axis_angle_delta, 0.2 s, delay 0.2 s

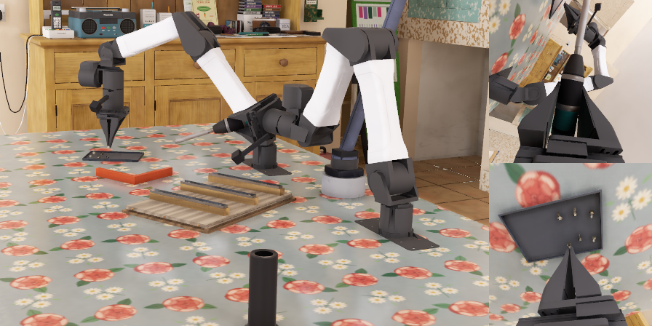R 406 -555 34, 2 -2 -100, 89 -45 2, 1. L 198 -178 143, 21 -98 1, 40 10 91, 35. Camera 938 1542 473, -40 -89 -22, -92 40 2

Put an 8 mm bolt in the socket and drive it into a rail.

right position: 1.1 5.3 1.8; rotation: -0.01 0.00 1.00 12.0; gripper: 0.0
left position: 0.0 0.0 0.0; rotation: 0.12 0.07 -0.99 0.1; gripper: 2.5
